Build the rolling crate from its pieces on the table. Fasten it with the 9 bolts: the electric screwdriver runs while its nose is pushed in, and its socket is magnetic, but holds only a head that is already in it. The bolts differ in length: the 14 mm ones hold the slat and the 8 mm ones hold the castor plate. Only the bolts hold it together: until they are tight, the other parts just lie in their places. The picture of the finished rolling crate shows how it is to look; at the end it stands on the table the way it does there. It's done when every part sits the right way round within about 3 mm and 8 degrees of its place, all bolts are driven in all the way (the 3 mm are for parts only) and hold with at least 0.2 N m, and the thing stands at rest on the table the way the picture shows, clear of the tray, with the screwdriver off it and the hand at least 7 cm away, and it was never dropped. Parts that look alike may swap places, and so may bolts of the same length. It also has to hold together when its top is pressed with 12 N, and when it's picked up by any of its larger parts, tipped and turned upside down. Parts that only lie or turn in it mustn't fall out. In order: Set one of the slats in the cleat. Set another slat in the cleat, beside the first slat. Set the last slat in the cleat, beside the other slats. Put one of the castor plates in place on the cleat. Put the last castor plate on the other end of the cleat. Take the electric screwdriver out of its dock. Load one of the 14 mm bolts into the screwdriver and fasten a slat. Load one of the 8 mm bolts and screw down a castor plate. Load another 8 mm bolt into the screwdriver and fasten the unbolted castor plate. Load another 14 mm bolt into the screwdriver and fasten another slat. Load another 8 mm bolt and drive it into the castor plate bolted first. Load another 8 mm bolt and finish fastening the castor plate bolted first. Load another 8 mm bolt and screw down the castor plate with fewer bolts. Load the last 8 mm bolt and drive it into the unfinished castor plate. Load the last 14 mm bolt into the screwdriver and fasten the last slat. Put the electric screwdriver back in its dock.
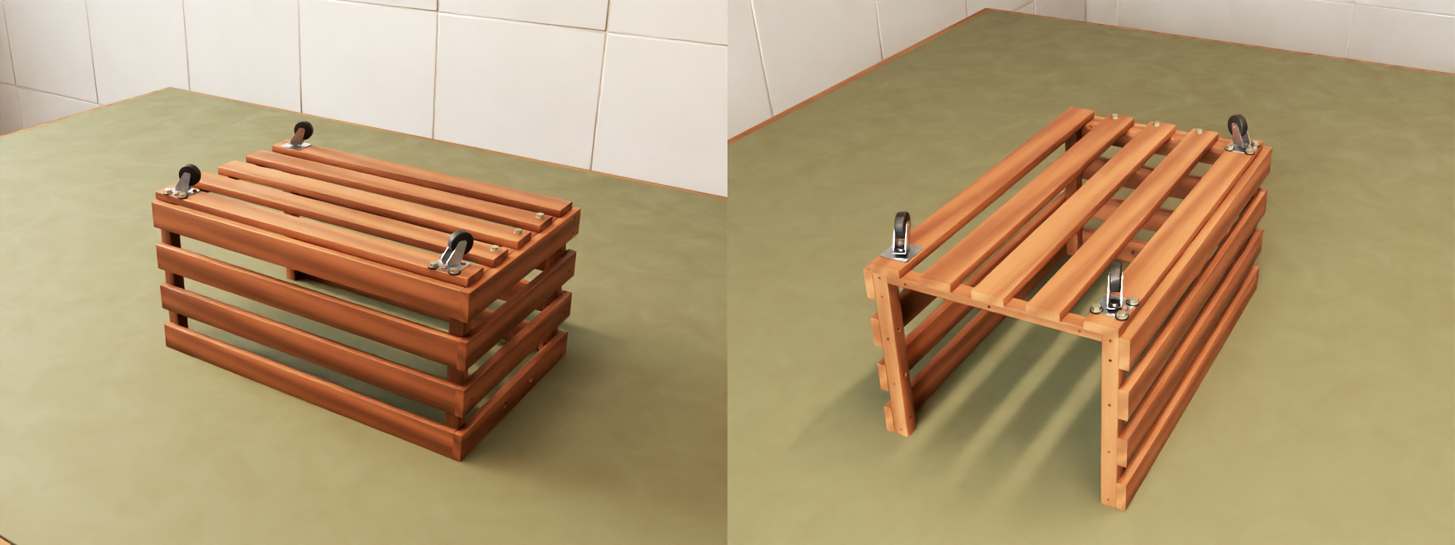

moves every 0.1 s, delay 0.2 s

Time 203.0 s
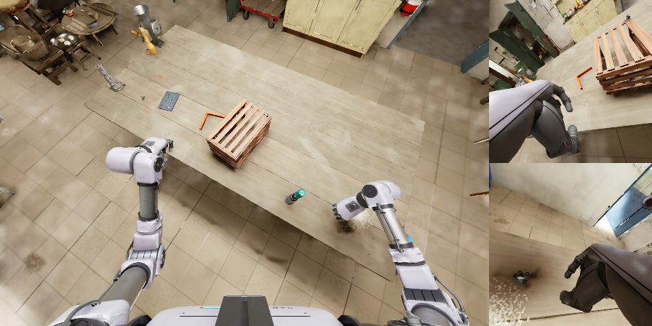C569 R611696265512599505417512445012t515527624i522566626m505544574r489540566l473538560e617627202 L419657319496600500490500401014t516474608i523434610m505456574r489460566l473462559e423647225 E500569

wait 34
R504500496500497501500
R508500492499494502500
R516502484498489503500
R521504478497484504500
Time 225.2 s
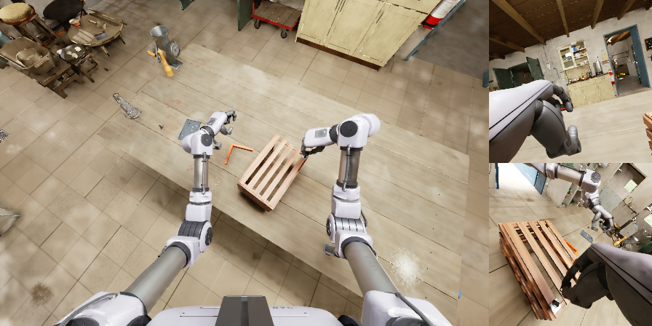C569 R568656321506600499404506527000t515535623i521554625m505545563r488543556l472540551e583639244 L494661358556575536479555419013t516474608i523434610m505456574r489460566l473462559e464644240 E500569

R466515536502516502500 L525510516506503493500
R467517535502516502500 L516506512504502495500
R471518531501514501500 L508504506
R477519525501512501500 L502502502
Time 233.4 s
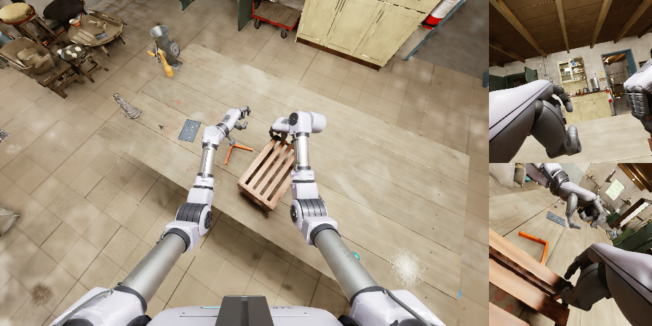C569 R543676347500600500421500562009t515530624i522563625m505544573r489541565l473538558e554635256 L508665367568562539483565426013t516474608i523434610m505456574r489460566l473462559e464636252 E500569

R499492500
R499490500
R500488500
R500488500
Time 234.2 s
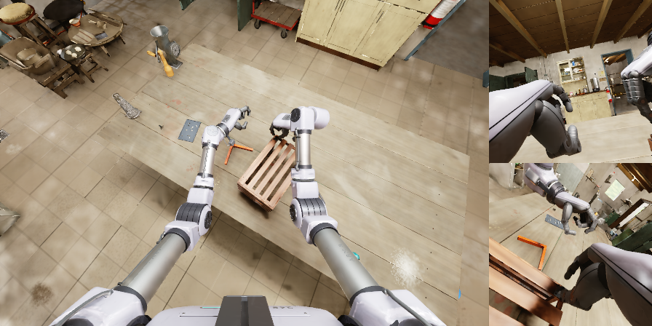C569 R543668347500600500422500562009t515530624i522563625m505544574r489540566l473538560e553635256 L508665367568562539482565426013t516474608i523434610m505456574r489460566l473462559e464636252 E500569

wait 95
R502498499500501500500 L497500498i500501500
R505494496500503500500 L492501495499500502500t500497499i500503499m500500499r500500499l500500499
R511490491500506500500 L484502490498500505500t500494498i499506498m500500497r500500497l500500497
R519486486500510500500 L476502486497501507500t499500500i500499500m500500501r500500501l500500501
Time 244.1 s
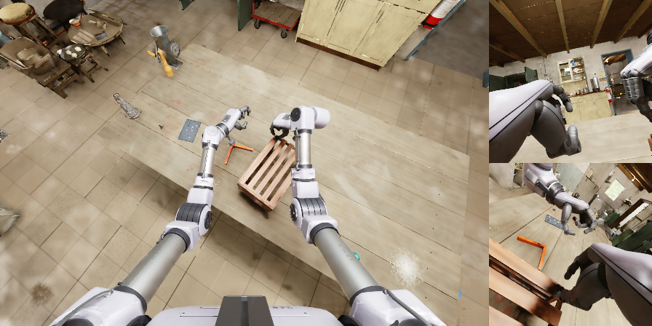C569 R543668347500600500422500562009t515530624i522563625m505544574r489540566l473538560e553635256 L508665367568562539483565426013t516473608i523434610m505456574r489460566l473462559e464637252 E500569

R527484480500514499500 L467504481495501509500t500502501i500498501l500500501
R533485476500518499500 L462506477494501511500m500500502
R537488472500521499500 L458508474493501512500
R539492470500521499500 L459509474493501512500
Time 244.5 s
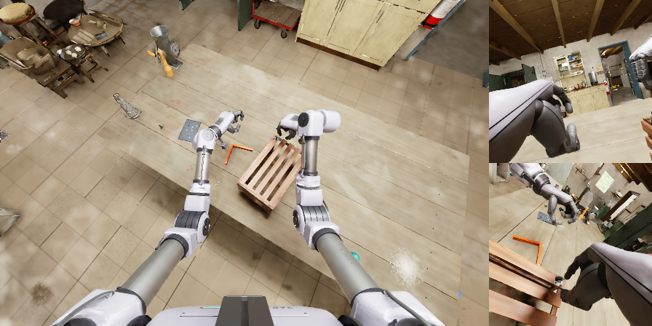C569 R551662342501600501431500573009t515530624i522563625m505544574r489540566l473538560e557639251 L498666361561570535476560423011t515471608i522435609m505456574r489460566l473462559e461641246 E500569

R540494469500522499500 L457509475493501512500
R539497469500522499500 L458510474493501512500
R536500472500521499500 L458511475494501512500
R534503475500519499500 L459514475494501512500
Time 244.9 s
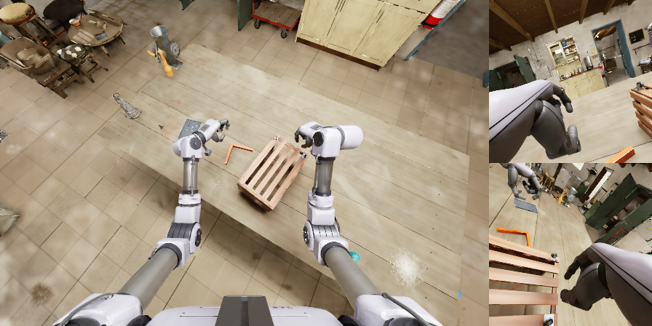C569 R567658329502600501458500591009t515530624i522563625m505544574r489540566l473538560e567646237 L479670350548583527466547419012t516473609i523435610m505456574r489460566l473462559e454646238 E500569

R528504480500515499500 L460516476493501512500
R519503486500510499500 L461517477493501512500
R510501493500506499500 L461517477494501512500
L460518476494501511500
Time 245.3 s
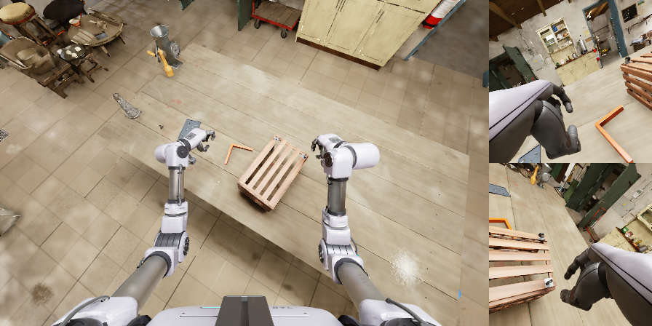C569 R582659318504600501484500599009t515530624i522563625m505544574r489540566l473538560e578649224 L461676338533593519458532415012t516473609i523435610m505456574r489460566l473462559e443649231 E500569

L459519476493501511500
L460520476493501512500
L463519478494501511500
L468518482495501509500
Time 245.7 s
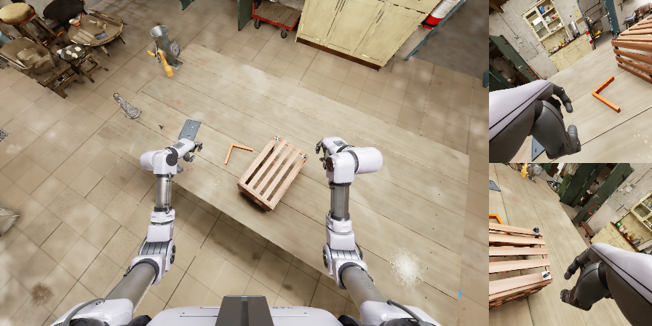C569 R584659316504600501490499599009t515530624i522563625m505544574r489540566l473538560e580649221 L443684328517598509453517414012t516473609i523435610m505456574r489460566l473462559e432650224 E500569

R500500500 L474515486496501508500
L482511490497501506500
L490507493498500504500
L496503497
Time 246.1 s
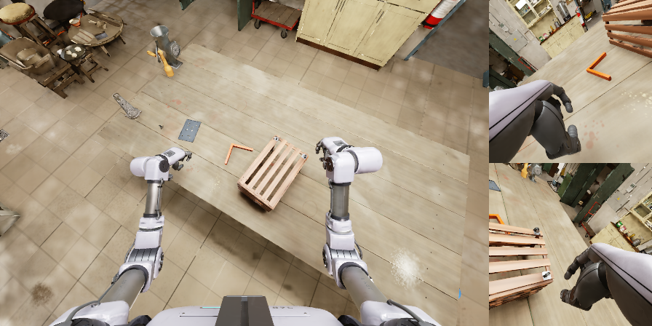C569 R584659316504600501490500599009t515530624i522563625m505544574r489540566l473538560e580649221 L429692320503600502450503414012t516473609i523435610m505456574r489460566l473462559e425649219 E500569

hold
hold
hold
hold
hold
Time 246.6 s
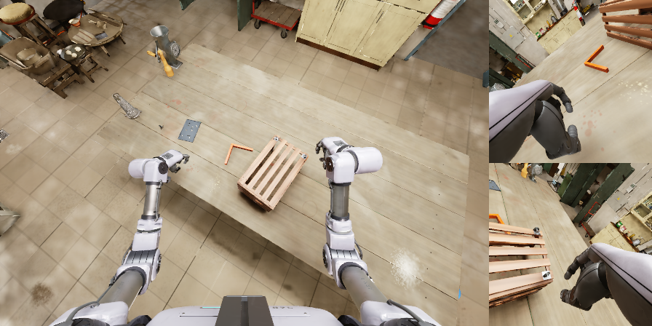C569 R584659316504600501490500599009t515530624i522563625m505544574r489540566l473538560e580649221 L426693318499600500450500414012t516473609i523435610m505456574r489460566l473462559e424649218 E500569

B502501500
B508506500
B517512500
B526518500
B534524500
B540529500
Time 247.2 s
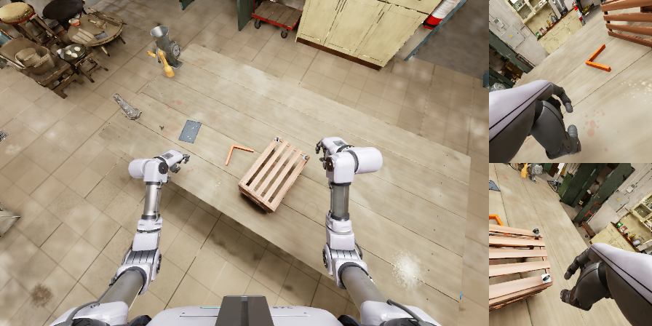C568 R581658323504600501490500600009t515530624i522563625m505544574r489540566l473538560e577649228 L423693325500600500449500414012t516473609i523435610m505456574r489460566l473462559e420649226 E500569

B545533500
B550536500
B554538500
B555538500
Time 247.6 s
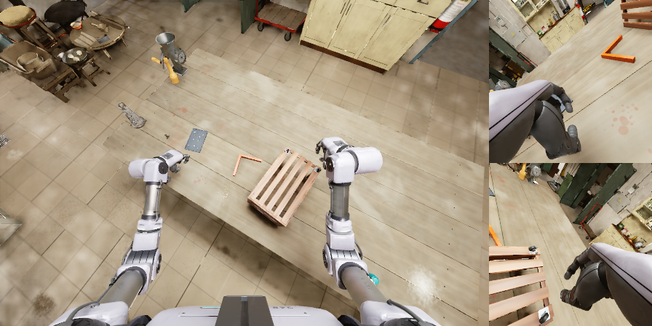C569 R579657320504600501490500599009t515530624i522563625m505544574r489540566l473538560e575647225 L420691321499600500450500414012t516473609i523435610m505456574r489460566l473462559e418647222 E500569

B555538500
B554538500
B551537500
B547534500
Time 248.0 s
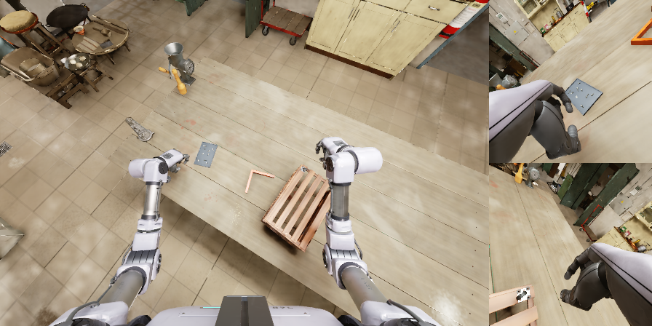C569 R578658323504600501490500600009t515530624i522563625m505544574r489540566l473538560e573648228 L420693326499600500449500414012t516473609i523435610m505456574r489460566l473462559e417648226 E500569

B542530500
B535524500
B526518500
B519513500
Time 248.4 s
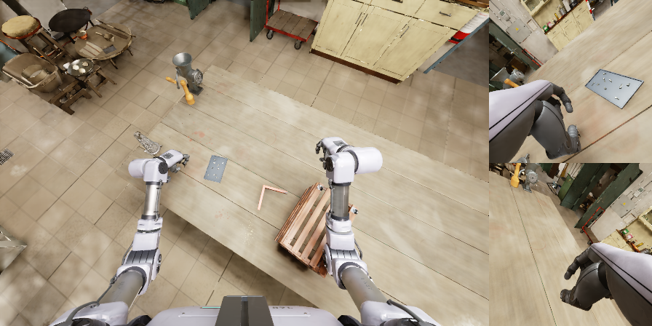C569 R581658324504600501489500599009t515530624i522563625m505544574r489540566l473538560e577648229 L422692325499600500450500413012t516473609i523435610m505456574r489460566l473462559e421648225 E500569

B510508500
hold
hold
hold
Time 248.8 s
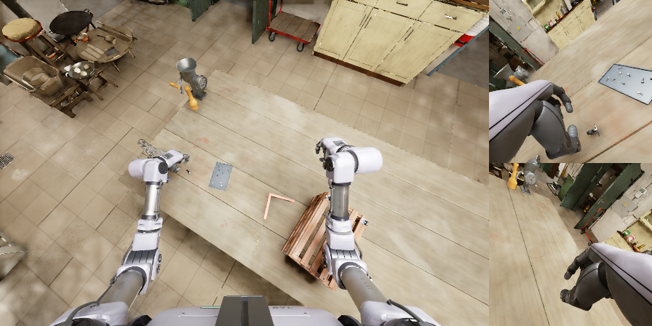C569 R576653321504600501489500599009t515530624i522563625m505544574r489540566l473538560e573644226 L418688322499600500450500413012t516473609i523435610m505456574r489460566l473462559e417644222 E500569

hold
hold
hold
hold
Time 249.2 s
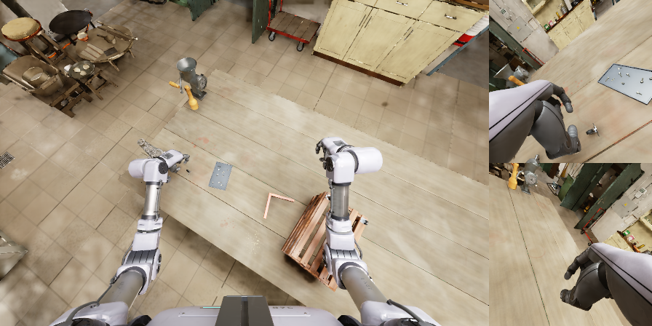C569 R578657319504600501490500599009t515530624i522563625m505544574r489540566l473538560e574648224 L419692321499600500450500414012t516473609i523435610m505456574r489460566l473462559e417648221 E500569

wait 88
Lt499503504i500495506
Lt499511512i501482515
Lt499528515i502469515
Lt500535510i503468508
Li502482501
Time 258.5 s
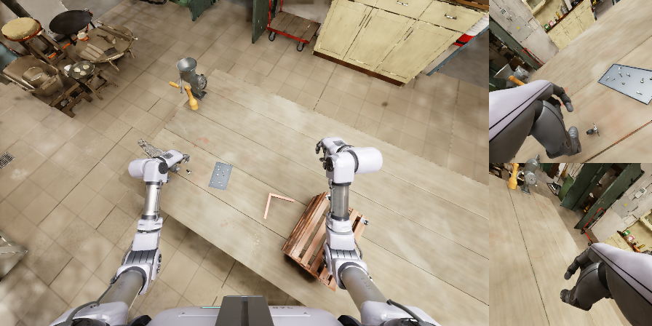C569 R578657319504600501490500599009t515530624i522563625m505544574r489540566l473538560e574648224 L419692321499600500450500414020t515477614i523428617m505456574r489460566l473462559e417648221 E500569

Li501493499
Lt500504499i500497499
hold
hold
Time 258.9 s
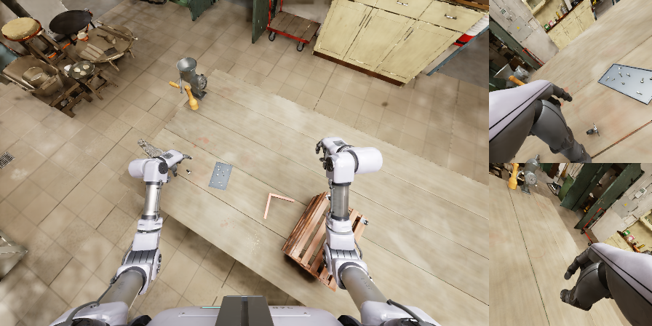C569 R578657319504600501490500599009t515530624i522563625m505544574r489540566l473538560e574648224 L419692321499600500450500414069t515510623i526397625m505456574r489460566l473462559e417648221 E500569

hold
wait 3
Lt500498501i499507502
Lt500495501i499510501
L499500501500501500500t501491501i499512501
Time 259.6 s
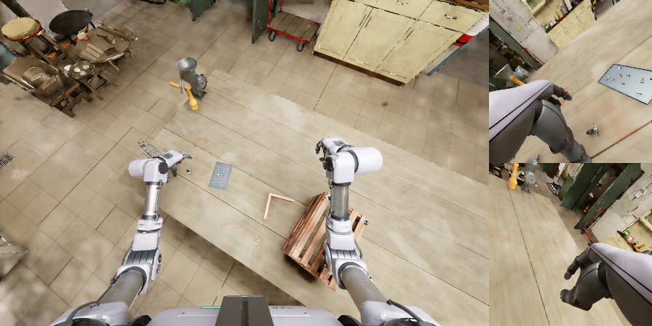C569 R578657319504600501490500599009t515530624i522563625m505544574r489540566l473538560e574648224 L419692321499600500450500414071t515512623i526395624m505456574r489460566l473462559e417648221 E500569

L498500503500502500500t500490501i499511500
L497500505500503500500t500489500i499510500
L497500506500504500500t500489500i499511500
L497500505500504500500t500489500i499511500
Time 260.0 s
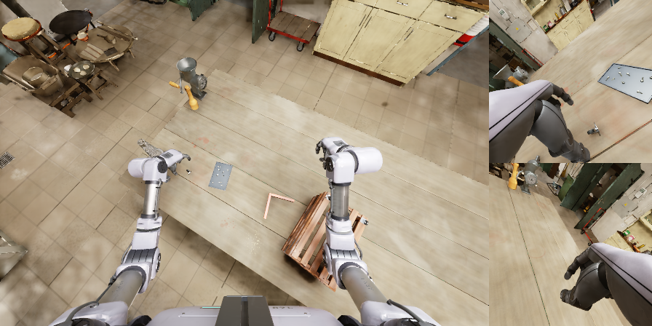C569 R578657319504600501490500599009t515530624i522563625m505544574r489540566l473538560e574648224 L419692322500600500448500415054t515502625i524410626m505456574r489460566l473462559e417647222 E500569

L498501505500503500500t500489500i499511500
L497501505500503500500t500489500i499511500
L497500506500504500500t500490500i499511500
L497500506500504500500t500492500i500506500
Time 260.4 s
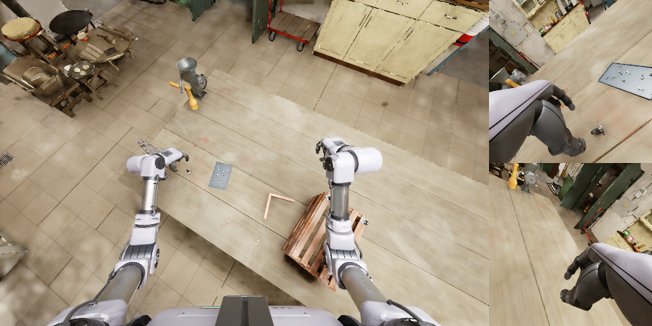C569 R578657319504600501490500599009t515530624i522563625m505544574r489540566l473538560e574648224 L418693324500600500444500417033t515488625i523424626m505456574r489460566l473462559e416646225 E500569

L497502505500503500500t500492500i500505500
L497502505500503500500t500498500
L497502505500504500500t500496499i499509498m500500499r500500499
L497501505500504500500t501489497i499514495m500500497r500500497l500500497
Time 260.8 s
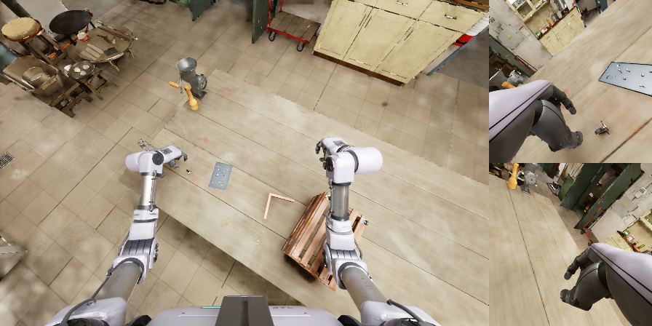C569 R577653321505600501489500599009t515530624i522563625m505544574r489540566l473538560e573644226 L415689327500600500440500420018t515478625i522433626m505456574r489460566l473462559e414641230 E500569

L497502505500504500500t501481495i498519493
L497503505500504500500i499513495m500500497r500500497
L497502506500503500500t499507502i501487504m500501500r500500499
L497502506500503500500t499510504i501483506m500500503r500500503l500500503
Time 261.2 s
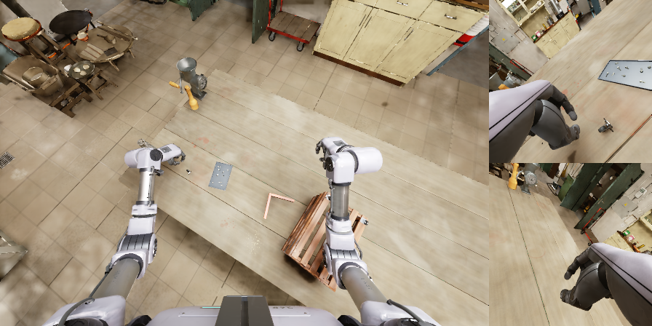C569 R577653321504600501489500599009t515530624i522563625m505544574r489540566l473538560e573644226 L414690329500600500435500424000t516464621i521450620m505456572r489460564l473462557e413639234 E500569

L497502505500503500500
L497502505500503500500
L497502505500504500500i500499500
L497502505500504500500
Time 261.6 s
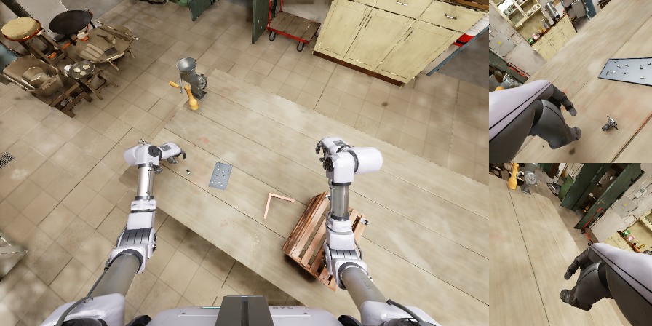C569 R577653321505600501489500599009t515530624i522563625m505544574r489540566l473538560e573644226 L413691332500600500431500427012t515472624i522435626m505456574r489460566l473462559e413638237 E500569

L497503505500503500500
L497503504500502500500
L498502503500502500500
hold
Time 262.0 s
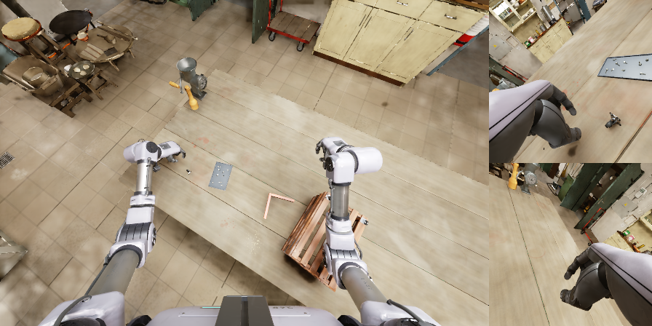C569 R578657319505600501490500599009t515530624i522563625m505544574r489540566l473538560e574648224 L413696333500600500427500431012t515473625i522434626m505456574r489460566l473462559e413640241 E500569

L499500501
hold
hold
hold
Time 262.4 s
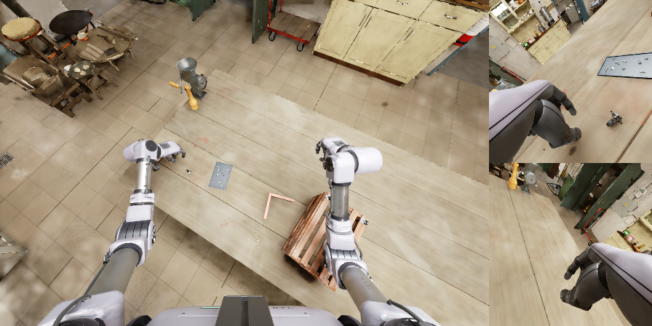C569 R578657319504600501490500599009t515530624i522563625m505544574r489540566l473538560e574648224 L412696334500600500426500432012t515473625i522434626m505456574r489460566l473462559e413639242 E500569

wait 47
L500499499498499499500
L500498498496496497500
L499496496493492495500
L499494493490489492500
L499492492487486490500
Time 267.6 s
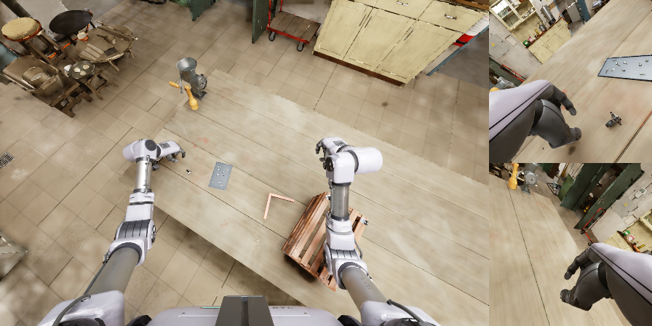C569 R578657319504600501490500599009t515530624i522563625m505544574r489540566l473538560e574648224 L412696333502600497428499431012t515473625i522434626m505456574r489460566l473462559e413639243 E500569

L499493491485484489500
L499501491485484488500
L499510491486485489500
L501519492488487491500
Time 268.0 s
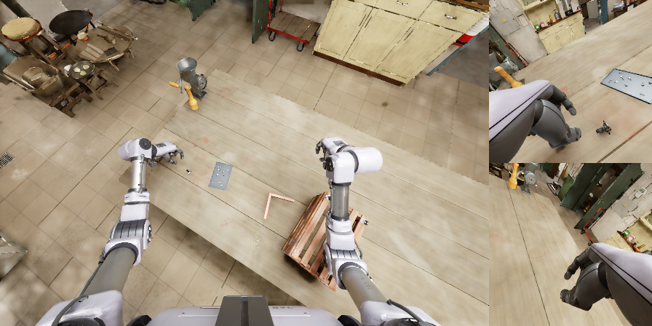C569 R578657319504600501490500599009t515530624i522563625m505544574r489540566l473538560e574648224 L412693329518597481443494418012t515473625i522434626m505456574r489460566l473462559e410638243 E500569

L501524494491490493500
L502524495494494496500
L502519497497496498500
L502513498
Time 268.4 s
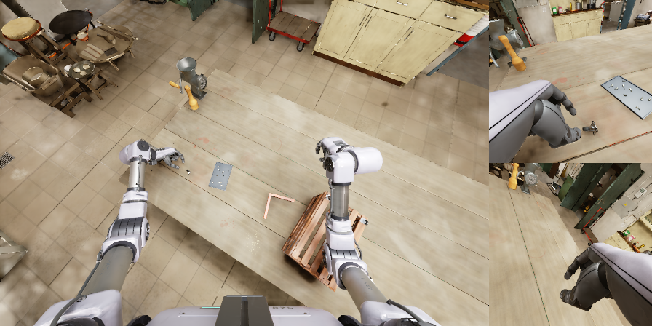C569 R578657319505600501490500599009t515530624i522563625m505544574r489540566l473538560e574648224 L413700325535588469458485410012t515473625i522434626m505456574r489460566l473462559e409636245 E500569

L501508499
hold
hold
hold
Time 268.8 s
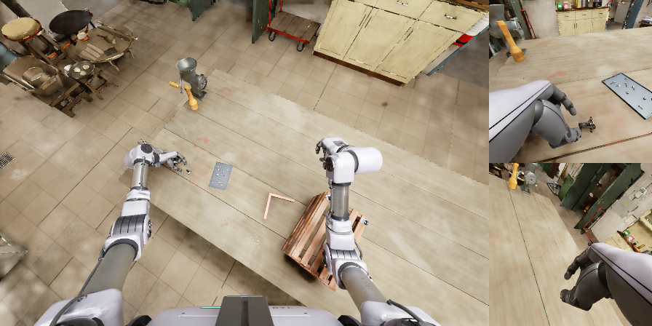C569 R578657319504600501490500599009t515530624i522563625m505544574r489540566l473538560e574648224 L414706324538587468461484409012t515473625i522434626m505456574r489460566l473462559e411636246 E500569

L500500500
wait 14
L501501500
L503503499
L506506498
L508509496
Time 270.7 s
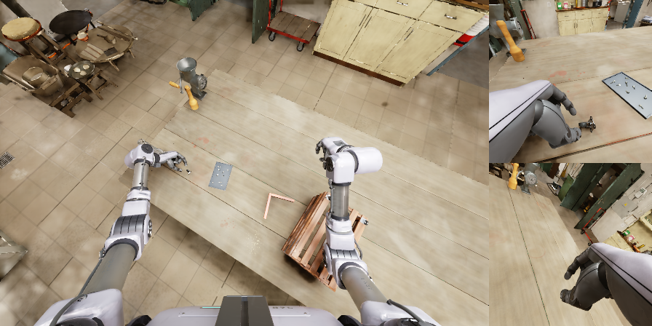C569 R578657319504600501490500599009t515530624i522563625m505544574r489540566l473538560e574648224 L414706324538587468461484409012t515473625i522434626m505456574r489460566l473462559e411636246 E500569

L508512495
L506514496
L503512497
L501508499
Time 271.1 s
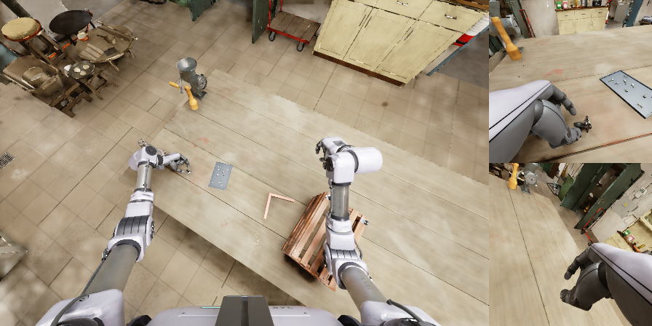C569 R577653321504600501489500599009t515530624i522563625m505544574r489540566l473538560e573644226 L416705324538587468462484409012t515473625i522434626m505456574r489460566l473462559e412633246 E500569

L501505499
hold
Lt500498500i500501500
Lt500494500i499504500
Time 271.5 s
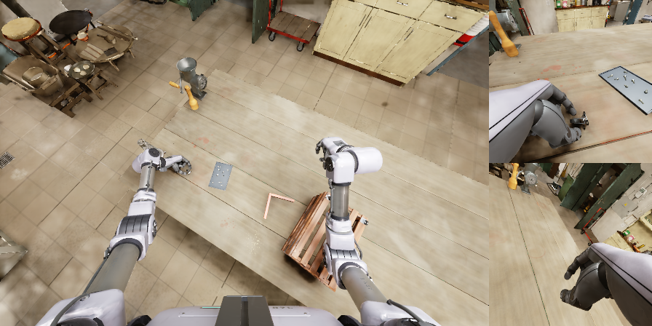C569 R578657319504600501490500599009t515530624i522563625m505544574r489540566l473538560e574648224 L418713322538587468461484409012t515473625i522435625m505456574r489460566l473462559e414637247 E500569

hold
Lt500494500i499505500
Lt500495500i499505500
Lt500495500i499505500
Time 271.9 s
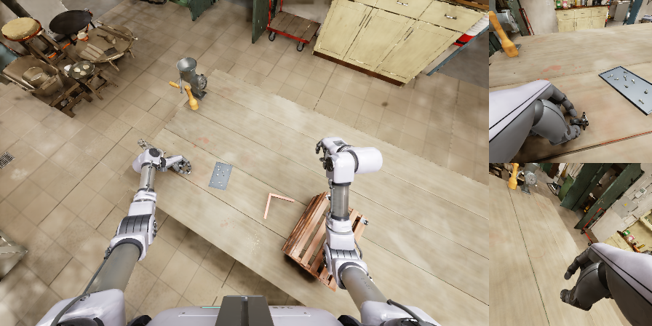C569 R577653321504600501489500599009t515530624i522563625m505544574r489540566l473538560e573644226 L417709323538587469462484409005t515468625i522438626m505456574r489460566l473462559e413633247 E500569

Lt500495500i499505500
Lt500498499i500502499
Lt501495498i500506498m500500499r500500499l500500499
Lt501491496i499510496m500500497r500500497l500500497
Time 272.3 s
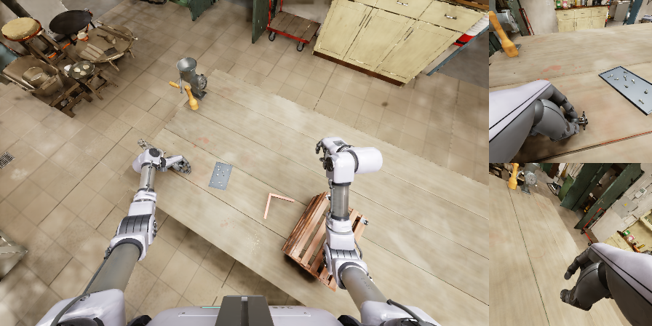C569 R577653321504600501489500599009t515530624i522563625m505544574r489540566l473538560e573644226 L417709323538587469462484409000t515463625i521442626m505456574r489460566l473462559e413633247 E500569

Lt502488496i499512496
Lm500500497r500500497
Lm500500497r500500497l500500498
Lm500500497l500500498
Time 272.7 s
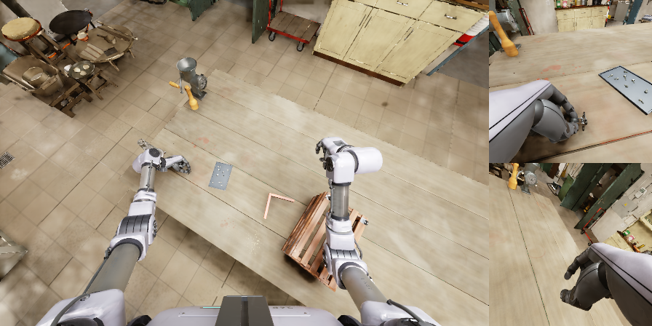C569 R578657319504600501490500599009t515530624i522563625m505544574r489540566l473538560e574648224 L418714322538587468461484409000t514462624i521443626m505456571r489460563l473462557e414637246 E500569

Lm500500497r500500497l500500498
Lm500500497l500500498
Lm500500497r500499497l500499498
L500499500m500500497r500499497l500499498
